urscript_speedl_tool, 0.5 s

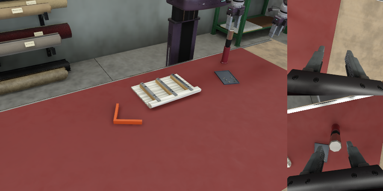R 545 535 1488, -1 100 1, 87 0 49, 56. L 845 602 1543, -8 99 12, 87 1 50, 52. Base. Camera 1543, 1 58 81, 100 -1 0

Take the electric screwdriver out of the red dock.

speedl(in_tool([0.003, 0.003, 0.129, 0.00, 0.00, 0.00]), a=5) # right
rq_move(104) # right
speedl(in_tool([0.000, 0.000, 0.000, 0.00, 0.00, 0.00]), a=5) # left
rq_move(114) # left
set_base([0.000, 0.000, 0.000])
